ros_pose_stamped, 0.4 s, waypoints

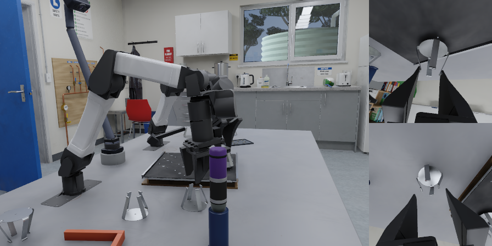R 448 -285 88, 9 8 -99, -66 75 0, 60. L 478 -33 99, 44 -31 -84, 58 82 0, 43. Camera 672 -941 344, -34 93 -16, 94 34 -3
right_pose: {position: {x: 0.4483, y: -0.2855, z: 0.0876}, orientation: {x: -0.352, y: 0.934, z: 0.019, w: 0.056}}
right_gripper: {position: 0.0600}
left_pose: {position: {x: 0.4782, y: -0.0334, z: 0.0994}, orientation: {x: 0.291, y: 0.914, z: -0.084, w: 0.269}}
left_gripper: {position: 0.0426}

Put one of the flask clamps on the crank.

right_pose: {position: {x: 0.4483, y: -0.2855, z: 0.0876}, orientation: {x: -0.350, y: 0.935, z: 0.019, w: 0.055}}
left_pose: {position: {x: 0.4796, y: -0.0345, z: 0.0971}, orientation: {x: 0.292, y: 0.915, z: -0.083, w: 0.266}}
left_gripper: {position: 0.0329}
